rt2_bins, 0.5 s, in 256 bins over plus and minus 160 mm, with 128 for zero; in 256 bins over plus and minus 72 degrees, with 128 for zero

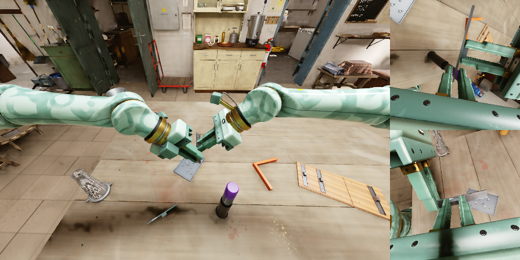R 436 -12 1021, -1 68 -73, 100 0 -2, 17. L 394 4 1016, 0 -68 -73, 0 -73 68, 12. Base. Camera 167 2 1334, 73 2 -68, 2 -100 0

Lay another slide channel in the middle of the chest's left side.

0 128 121 134 128 128 128 255 127 167 149 134 135 137 226 128 128 128
